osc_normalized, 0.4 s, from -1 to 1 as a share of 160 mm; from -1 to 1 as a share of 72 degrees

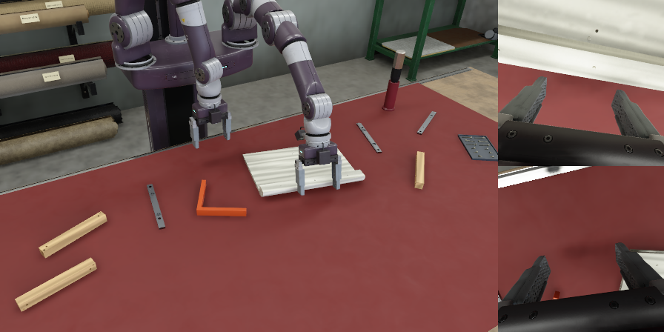R 346 -62 833, 0 0 -100, 1 100 0, 94. L 663 118 800, 30 -7 -95, 24 97 0, 94. Base. Camera 1397 -516 1543, -71 40 -58, 48 88 1

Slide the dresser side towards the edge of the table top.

[0.000, 0.000, 0.000, 0.000, 0.000, 0.000, -1.00, 0.002, -0.001, -0.093, 0.000, 0.000, 0.000, -1.00, 0.000, 0.000, 0.000]
